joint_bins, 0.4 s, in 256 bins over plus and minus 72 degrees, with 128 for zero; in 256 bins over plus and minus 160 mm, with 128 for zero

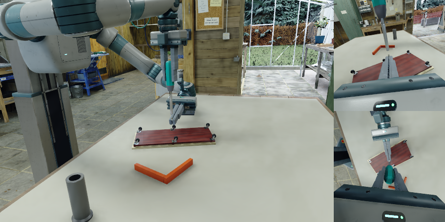R joints 88 24 -81 99 -91 98 1, 600 -72 1008, 0 0 -100, 96 -28 0, 28. L joints 42 28 -62 82 -56 44 -82, 599 -60 833, 0 -97 -24, -100 0 0, 2. Torso joints 714. Base. Camera 882 -897 1156, -33 89 -30, 94 33 -5

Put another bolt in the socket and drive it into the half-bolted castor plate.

128 128 128 128 128 128 128 0 128 128 128 128 128 128 128 0 128 128 128 128
